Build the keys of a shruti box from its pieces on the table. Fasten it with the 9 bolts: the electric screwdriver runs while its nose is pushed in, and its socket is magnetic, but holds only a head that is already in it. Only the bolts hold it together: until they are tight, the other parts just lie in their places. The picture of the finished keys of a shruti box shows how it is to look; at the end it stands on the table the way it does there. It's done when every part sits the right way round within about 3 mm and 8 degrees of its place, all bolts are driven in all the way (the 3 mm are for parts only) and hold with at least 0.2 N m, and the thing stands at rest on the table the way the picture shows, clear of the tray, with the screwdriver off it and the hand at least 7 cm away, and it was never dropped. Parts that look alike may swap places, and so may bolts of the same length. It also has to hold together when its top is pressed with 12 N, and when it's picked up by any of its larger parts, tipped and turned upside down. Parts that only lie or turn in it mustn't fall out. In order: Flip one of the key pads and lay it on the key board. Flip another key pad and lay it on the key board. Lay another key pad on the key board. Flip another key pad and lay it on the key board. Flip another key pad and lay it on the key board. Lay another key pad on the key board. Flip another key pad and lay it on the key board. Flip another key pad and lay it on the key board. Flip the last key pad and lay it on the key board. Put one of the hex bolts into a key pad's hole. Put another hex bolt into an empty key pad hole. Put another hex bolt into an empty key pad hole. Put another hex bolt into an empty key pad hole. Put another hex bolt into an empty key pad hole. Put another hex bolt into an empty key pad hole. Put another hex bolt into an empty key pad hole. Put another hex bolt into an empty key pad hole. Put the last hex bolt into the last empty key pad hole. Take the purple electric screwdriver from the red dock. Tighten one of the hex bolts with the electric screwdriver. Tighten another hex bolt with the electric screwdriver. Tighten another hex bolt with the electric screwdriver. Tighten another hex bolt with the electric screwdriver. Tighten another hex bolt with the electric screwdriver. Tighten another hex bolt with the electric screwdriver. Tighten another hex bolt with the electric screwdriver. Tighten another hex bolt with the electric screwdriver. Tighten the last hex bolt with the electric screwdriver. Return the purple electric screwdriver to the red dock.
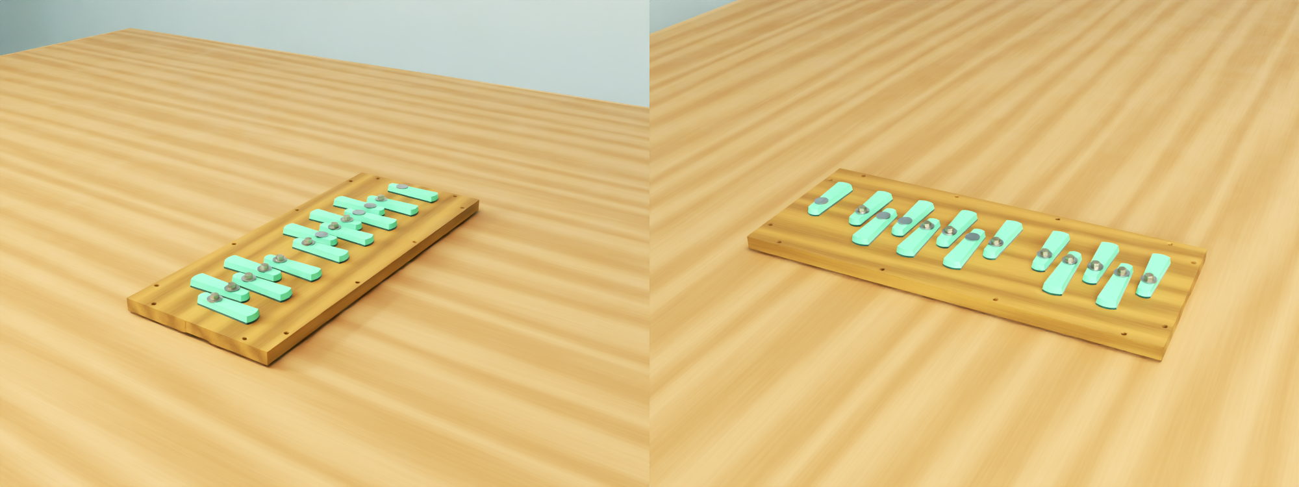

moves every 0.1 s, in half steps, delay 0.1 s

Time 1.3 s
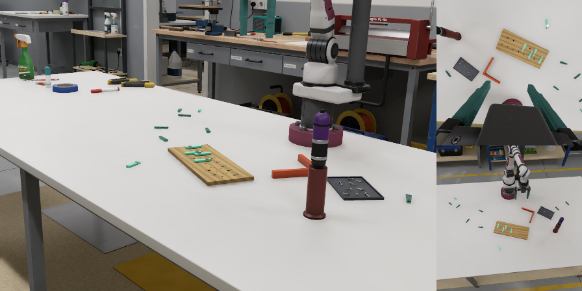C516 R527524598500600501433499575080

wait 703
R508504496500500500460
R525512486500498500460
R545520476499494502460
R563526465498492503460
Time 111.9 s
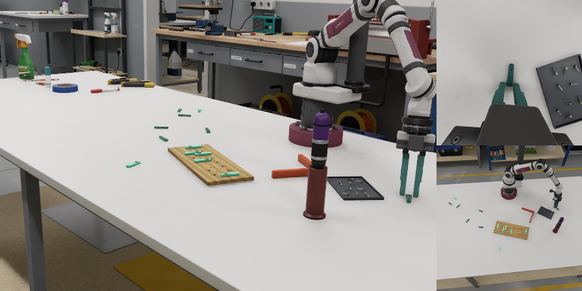C516 R617610546494598483405500531018

R500500500500500500497
hold
hold
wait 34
R500496500
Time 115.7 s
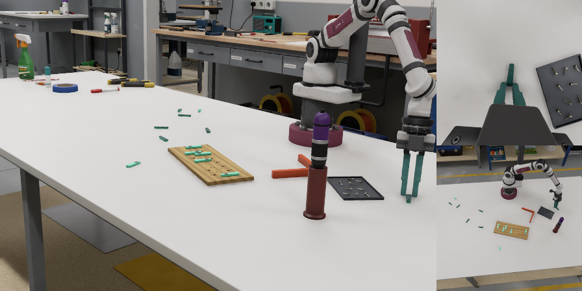C516 R617610546494598483405500531013

R497478500502500501500
R489458502503498502500
R470444507505492506500
R448444516509486514500
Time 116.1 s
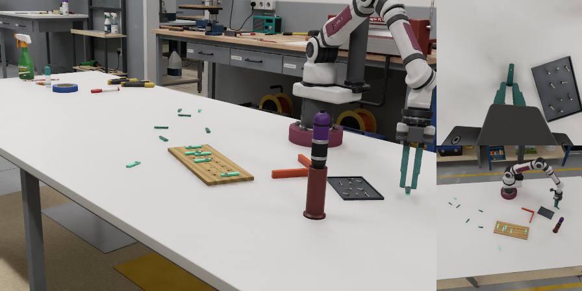C516 R615603546493599485405498530013

R428458523513480522500
R411474529518476526500
R406486532521474528500
R403490533523474530500
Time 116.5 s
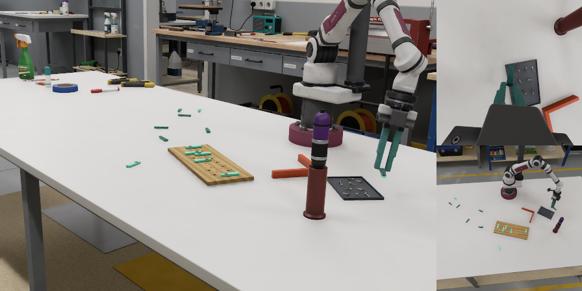C516 R598595552479598492403481513013

R404492536526474529500
R404492538527476527500
R405492541529478529500
R405492547531478528500
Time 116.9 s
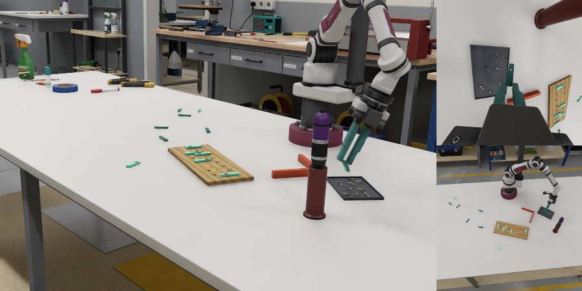C516 R577593559461592504408461490013

R406494550534478525500
R410494550535478523500
R415496551536480525500
R419496552538482523500
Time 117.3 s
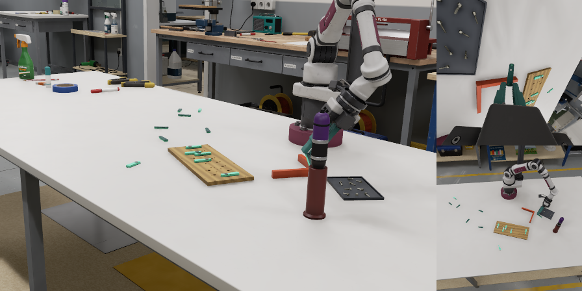C516 R557592569444581517420452464013

R422500552539482521500
R425502551540482520500
R431500553543484519500
R437496555544484518500
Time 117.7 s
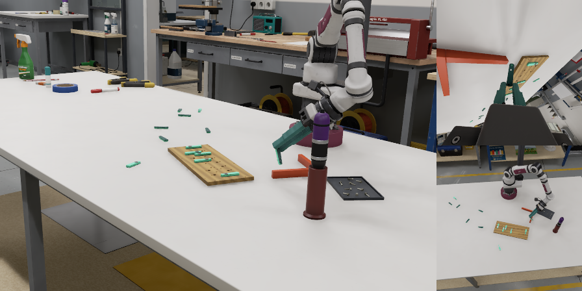C516 R540592580430565530433455441013

R441496556544484515500
R445500554545484513500
R452504551548486513500
R457506551549486511500
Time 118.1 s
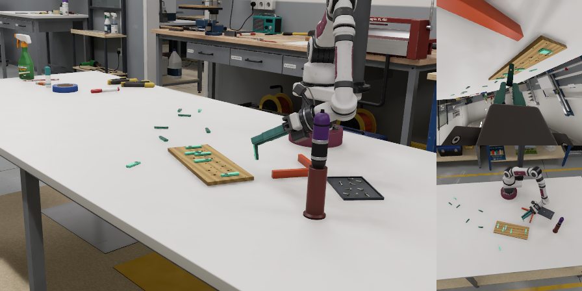C516 R527591592420545539446472421013

R461508549544486511500
R469510542540486510500
R492518521531488508500
R516524502521492506500
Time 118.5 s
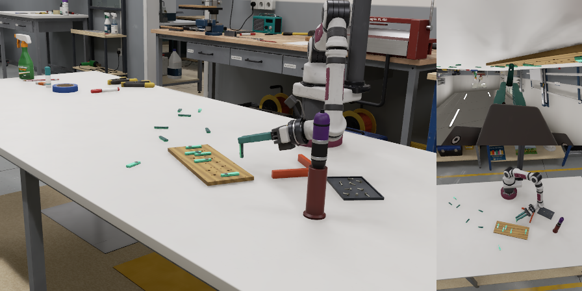C516 R520593601413525542455495411013

R533522489
R540518483
R539516481498500493500
R535512483494500485500
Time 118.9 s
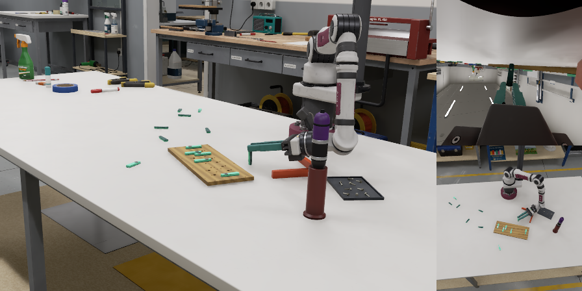C516 R527598599411521541458500409013

R528510486490500477500
R524510488486500472500
R520510490484500468500
R517510490484500468500
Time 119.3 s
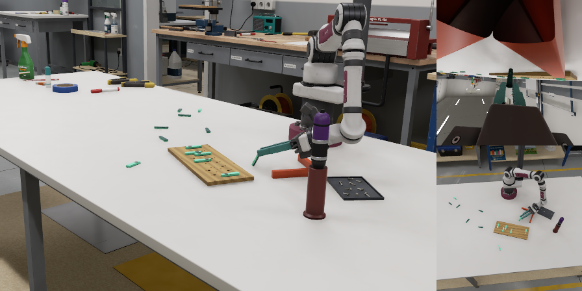C516 R533600596417540538458500409013

R517508490484502468500
R516508492483502465500
R513510492485500466500
R515510494484500468500
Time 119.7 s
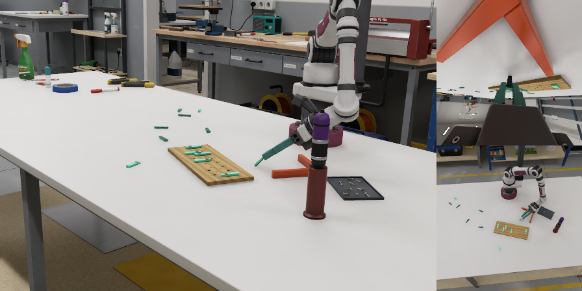C516 R537602594430563532458500409013

R515510494484500468500
R512510494485500466500
R512510494485500466500
R514508495484500468500
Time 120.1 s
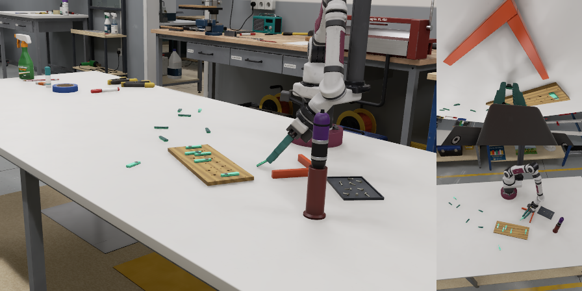C516 R540605593448582524458500409013

R514510495484500468500
R512514494485500466500
R511514496484502468500
R509512494484502471500
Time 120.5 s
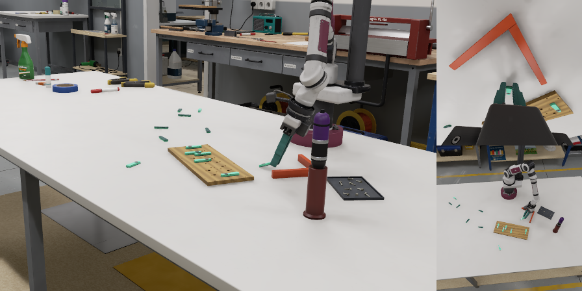C516 R543607592470594514458500409013

R508510496488500476500
R506510499490500480500
R503510500493500482500
R501508498495500486504
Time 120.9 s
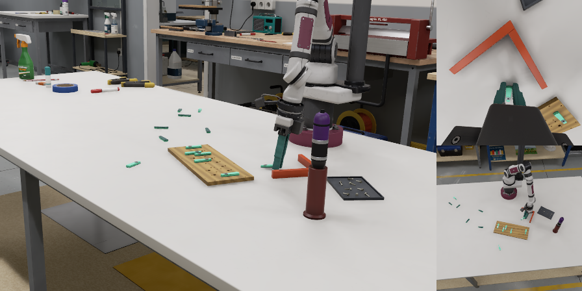C516 R544610591487599505457499410013

hold
R500502500498500499500
hold
R500502500500500500497
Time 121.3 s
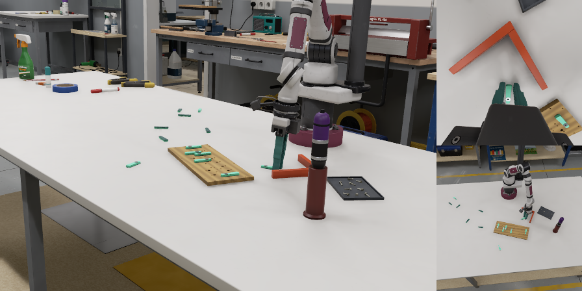C516 R544610591492600503458500409017

hold
hold
R502502501500500500497
hold
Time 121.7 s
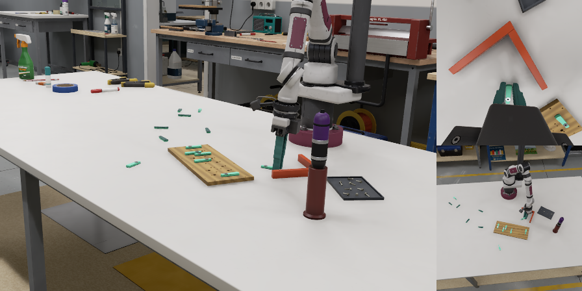C516 R544610591492600503458500409013

R502502501500500500497
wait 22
R500500500500500500496
R500490500
R500478500
R499468502502498501500
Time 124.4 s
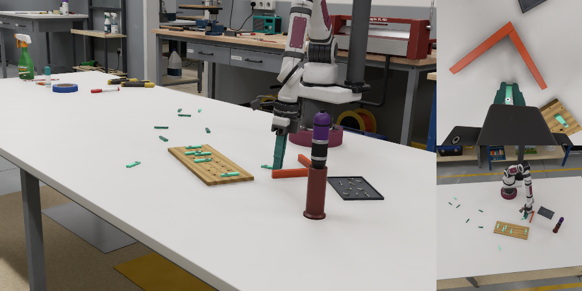C516 R545609591492600503458499409013

R493458502502494501500
R479440502501486498500
R460432503501476498500
R437442508502462501500
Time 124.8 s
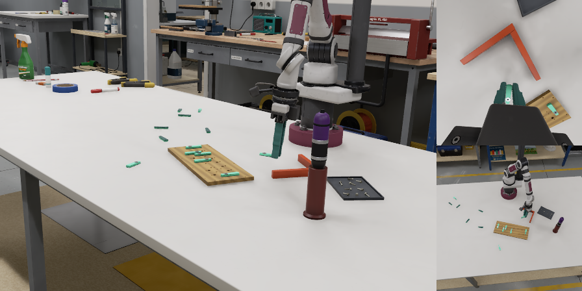C516 R542599591492600503463499407013

R418458509502452501500
R409478512502446501500
R408498514502442501500
R412520514500442503500
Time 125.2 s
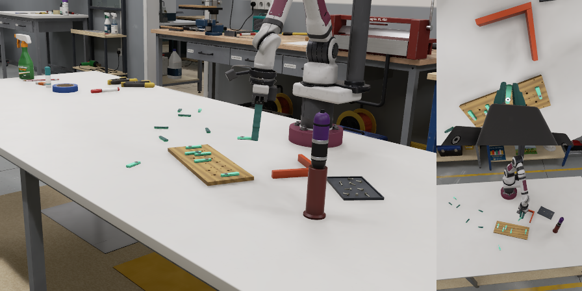C516 R526590593492600500496500400013

R420538513500448503500
R436554509500462503500
R452558507500474503500
R474548505499486504500
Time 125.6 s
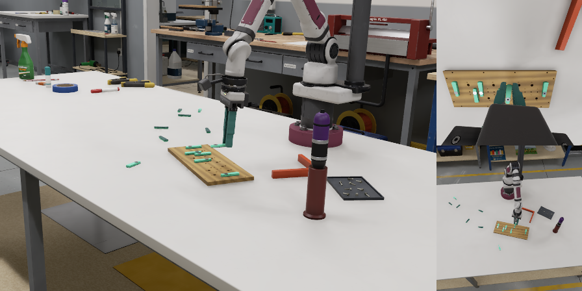C516 R511596595493600498530500405013

R489534502500494503500
R497518500
hold
hold
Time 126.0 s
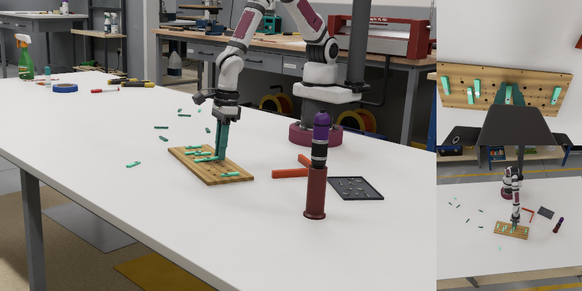C516 R506605595492600498539501408013

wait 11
R500502500
R503506500
R504508501
R502508501
